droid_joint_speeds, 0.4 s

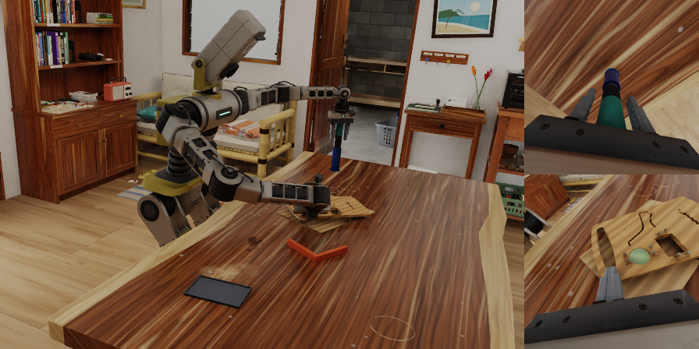R joints 62 24 -74 65 -59 79 -91, 444 -15 46, -41 70 -58, 86 51 0, 0. L joints 101 81 -97 55 -90 94 -81, 364 659 159, 1 0 -100, -82 -58 -1, 56. Torso joints 346. Base. Camera 888 -1469 669, -37 88 -31, 91 41 6

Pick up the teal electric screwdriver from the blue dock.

[0.00, 0.00, 0.00, 0.00, 0.00, 0.00, 0.00, 1.00, 0.01, 0.00, 0.01, 0.01, -0.01, 0.01, 0.00, 1.00, 0.000, 0.000, 0.000, 0.000]
